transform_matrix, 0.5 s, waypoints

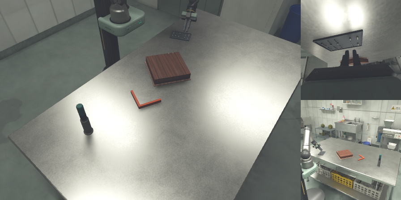R 511 205 53, 23 -67 -71, 96 28 5, 11. Base. Camera 1252 -1091 933, -42 51 -75, 77 64 0
matrix: -0.163 0.960 0.228 0.511 0.693 0.276 -0.666 0.205 -0.702 0.049 -0.710 0.053; gripper: 0.011
base: 0.000 0.000 0.000

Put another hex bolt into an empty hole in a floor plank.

matrix: -0.164 0.952 0.257 0.496 0.518 0.305 -0.799 0.266 -0.840 0.002 -0.543 0.036
